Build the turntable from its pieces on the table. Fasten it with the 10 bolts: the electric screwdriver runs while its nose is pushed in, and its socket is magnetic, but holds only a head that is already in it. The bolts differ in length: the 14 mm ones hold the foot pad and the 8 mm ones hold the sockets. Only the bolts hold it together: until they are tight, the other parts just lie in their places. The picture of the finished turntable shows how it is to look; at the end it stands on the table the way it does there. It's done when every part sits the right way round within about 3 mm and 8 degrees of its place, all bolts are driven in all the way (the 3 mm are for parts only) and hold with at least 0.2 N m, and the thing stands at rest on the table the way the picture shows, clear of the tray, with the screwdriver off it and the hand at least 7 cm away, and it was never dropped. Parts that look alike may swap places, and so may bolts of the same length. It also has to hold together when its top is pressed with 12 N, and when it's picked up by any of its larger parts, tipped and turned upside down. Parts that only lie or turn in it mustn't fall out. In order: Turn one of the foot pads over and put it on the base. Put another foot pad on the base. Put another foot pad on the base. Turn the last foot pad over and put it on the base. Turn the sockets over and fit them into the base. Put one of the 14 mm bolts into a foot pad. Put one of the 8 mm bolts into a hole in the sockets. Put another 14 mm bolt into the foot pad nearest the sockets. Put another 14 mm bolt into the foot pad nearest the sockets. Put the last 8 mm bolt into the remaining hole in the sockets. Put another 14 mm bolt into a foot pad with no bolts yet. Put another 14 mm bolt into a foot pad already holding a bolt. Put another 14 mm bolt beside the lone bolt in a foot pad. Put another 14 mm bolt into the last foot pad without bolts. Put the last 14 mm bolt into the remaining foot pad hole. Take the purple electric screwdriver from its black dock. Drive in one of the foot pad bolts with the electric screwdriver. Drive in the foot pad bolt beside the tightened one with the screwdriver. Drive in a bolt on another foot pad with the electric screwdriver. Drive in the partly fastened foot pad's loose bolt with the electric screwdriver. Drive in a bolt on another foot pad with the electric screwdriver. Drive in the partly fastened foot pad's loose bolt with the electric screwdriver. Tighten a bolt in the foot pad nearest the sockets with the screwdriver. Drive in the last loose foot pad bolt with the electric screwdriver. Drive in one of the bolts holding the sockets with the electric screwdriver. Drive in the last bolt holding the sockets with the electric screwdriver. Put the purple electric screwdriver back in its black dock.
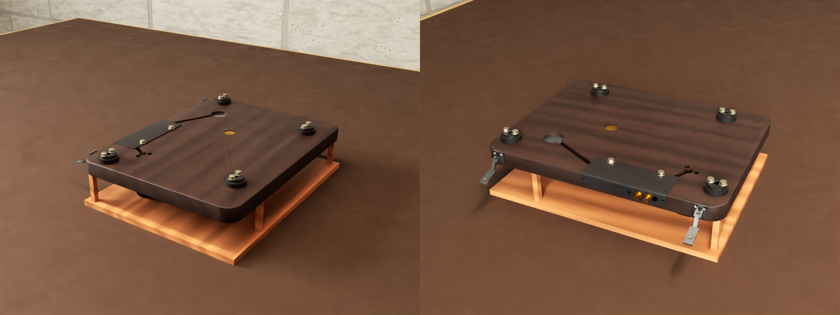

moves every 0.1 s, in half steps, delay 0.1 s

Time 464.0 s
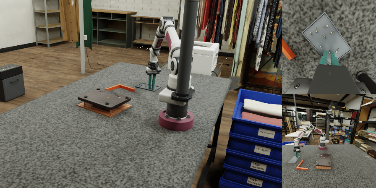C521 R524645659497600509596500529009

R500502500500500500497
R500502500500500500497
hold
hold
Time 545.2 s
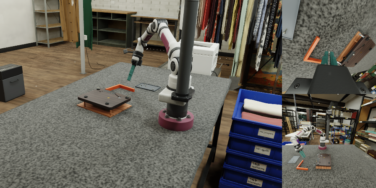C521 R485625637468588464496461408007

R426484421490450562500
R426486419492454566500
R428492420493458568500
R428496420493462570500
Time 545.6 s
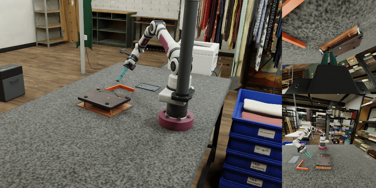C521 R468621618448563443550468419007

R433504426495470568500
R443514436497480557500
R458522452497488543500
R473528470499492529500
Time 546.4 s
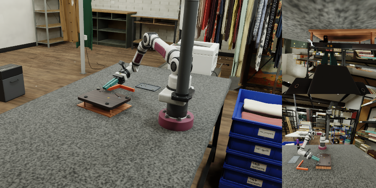C521 R454628603436534431573496432007

hold
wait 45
R500502500502500500500
hold
R500502498
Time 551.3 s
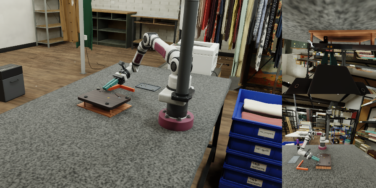C521 R454628603436534431573497431007

R502504498
R500506500
R500506500
R500506500
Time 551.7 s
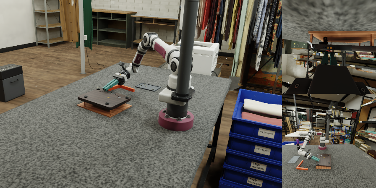C521 R454629603436534431573497431007

R500504500500500500506
hold
hold
hold
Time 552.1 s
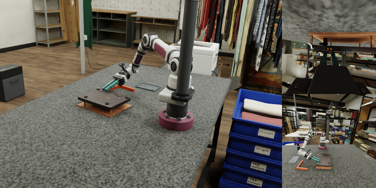C521 R454630603436534431573497431013

hold
hold
hold
hold
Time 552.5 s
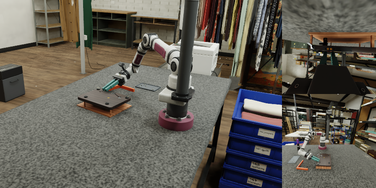C521 R454630603436534431573497431013

hold
hold
hold
hold
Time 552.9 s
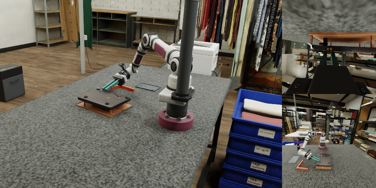C521 R454630603436534431573497431013

hold
hold
hold
hold
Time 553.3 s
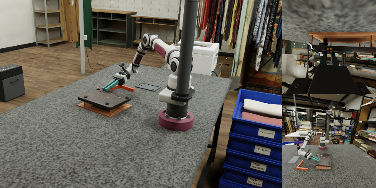C521 R454630603436534431573497431013

hold
hold
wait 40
R500496500
R500490500
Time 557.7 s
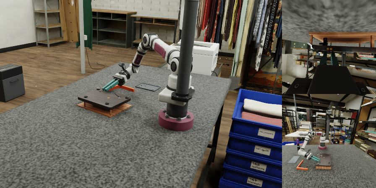C521 R454629603436534431573497431013

R500482502500500498500
R508474509499502492500
R518472523499504484500
R531474540499508472500
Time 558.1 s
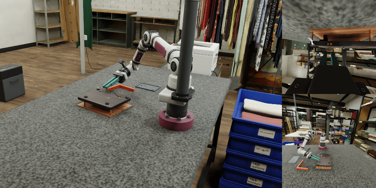C521 R455625604437537432572494431013

R542480560499514458500
R553488575500520447500
R561496579501526441500
R564502581502532439500
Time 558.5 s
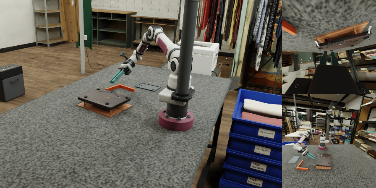C521 R465622617444555438558473423013

R562506583502536439500
R564510583505540441500
R568516582505544442500
R570518582507548444500
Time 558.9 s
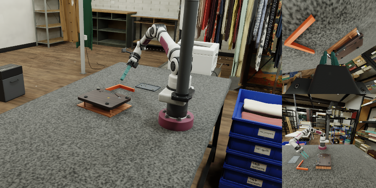C521 R480623636460580454514456411013

R570520580508552446500
R569522578510554448500
R569524578512556449500
R569528576515556453500
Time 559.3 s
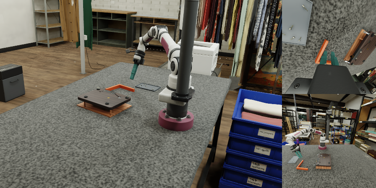C521 R493627651476592469470463412013

R571532574515558455500
R568536570518556459500
R563540565519552465500
R549542553516542473500
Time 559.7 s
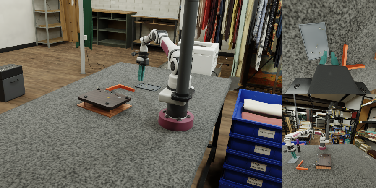C521 R509634667498599486426489434013

R534540537511528482500
R520534523508516489500
R508524511505508495500
R501514504
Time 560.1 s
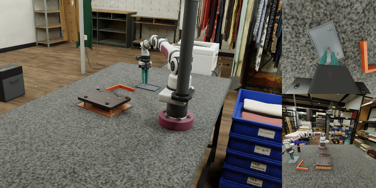C521 R514641672505600491417499445013

R500506502
hold
hold
hold
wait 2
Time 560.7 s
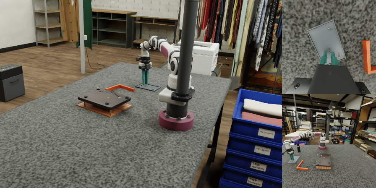C521 R514642672505600492417500445013

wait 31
R500502500
R500506498
R502510498502500498500
R502512500
R500512500
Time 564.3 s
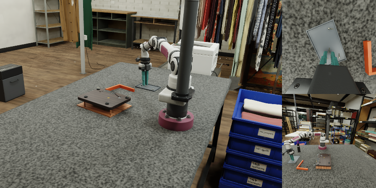C521 R514643672506600493417501445013

R500510500
hold
R500502500500500500497
R500502500500500500508
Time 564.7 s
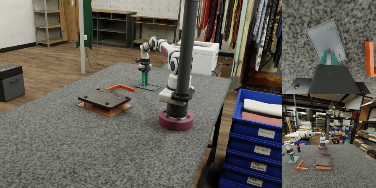C521 R514645672506600493417501445013

hold
R500502500500500500497
R500502500500500500497
hold
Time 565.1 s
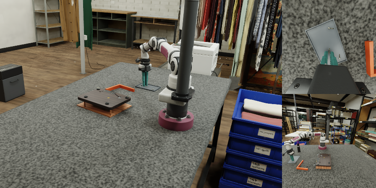C521 R514645672506600493417501445007

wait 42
R500498500
R500490498500498500500
R495476493498492498500
R490466485497484496500
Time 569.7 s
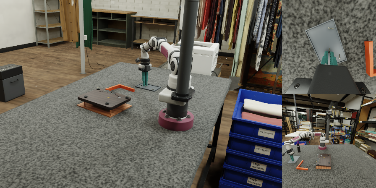C521 R514643672506600493417501444007

R484460474496468490500
R476458463494452487500
R466458451489436484500
R460462442487426482500
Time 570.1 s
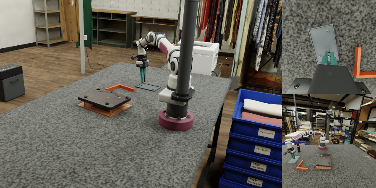C521 R510635666515599492435504424007

R463468437485422480500
R467472434485422480500
R467472436483422481500
R465474437480422479500
